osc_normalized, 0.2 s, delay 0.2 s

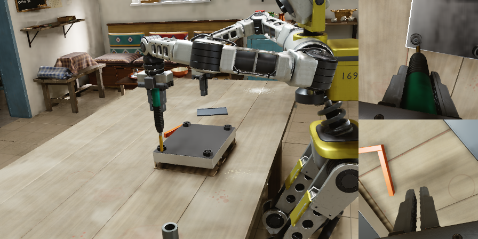R 430 -351 152, 0 0 -100, -42 -91 0, 7. L 534 79 233, 0 0 -100, -96 28 0, 31. Base. Camera 217 1303 647, 19 -92 -34, -98 -17 -7

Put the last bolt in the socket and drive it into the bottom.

[0.000, 0.000, 0.000, 0.000, 0.000, 0.000, 0.84, -0.013, 0.010, 0.003, 0.000, 0.000, 0.000, 1.00, 0.000, 0.000, 0.000]
